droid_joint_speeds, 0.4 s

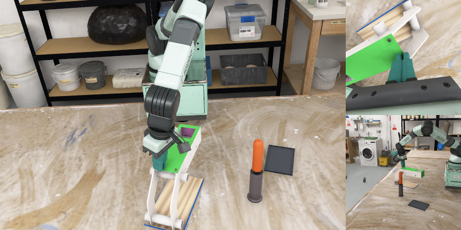R joints -27 52 -38 88 26 56 108, 527 -29 953, -9 -14 -99, 83 -56 0, 5. Camera 1247 88 1579, -84 -8 -54, -4 100 -8

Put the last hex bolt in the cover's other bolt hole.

[0.02, 0.09, -0.12, -0.12, 0.19, 0.20, 0.59, 1.00]
